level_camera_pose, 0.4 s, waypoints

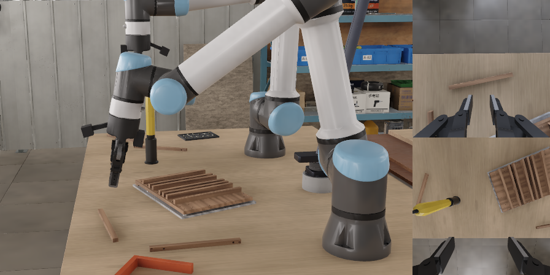R -209 244 1782, -1 100 0, 15 0 -99, 85. L -225 408 1347, -20 98 -2, -14 -1 99, 30. Camera 539, 0 23 97, 100 0 0
R448561695499600500515500401085 L444602587480598498486499599030

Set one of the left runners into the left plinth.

L439617587474596497490500599030
